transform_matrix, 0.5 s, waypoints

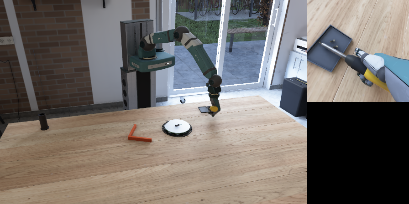R 626 79 21, -34 -48 -81, 50 64 -59, 0, tips 64 96 79, 21 39 81, 4 36 76. Base. Camera 1623 -928 803, -76 47 -45, 53 85 -1
matrix: -0.796 0.500 -0.343 0.626 0.605 0.638 -0.476 0.079 -0.019 -0.586 -0.810 0.021; gripper: 0.000; thumb: 0.064 0.096 0.079; index: 0.021 0.039 0.081; middle: 0.004 0.036 0.076
base: 0.000 0.000 0.000

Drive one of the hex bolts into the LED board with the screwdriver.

matrix: -0.795 0.501 -0.340 0.629 0.606 0.638 -0.475 0.077 -0.021 -0.584 -0.811 0.025; thumb: 0.065 0.096 0.080; index: 0.021 0.039 0.072; middle: 0.005 0.039 0.067
